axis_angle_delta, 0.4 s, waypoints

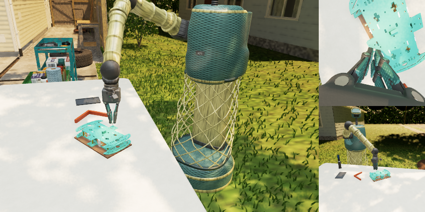R 894 -107 82, 4 3 -100, 63 -77 0, 6. Base. Camera 1633 641 599, -77 -50 -40, -56 83 3

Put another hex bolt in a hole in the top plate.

position: 0.7 0.6 -1.2; gripper: 0.0
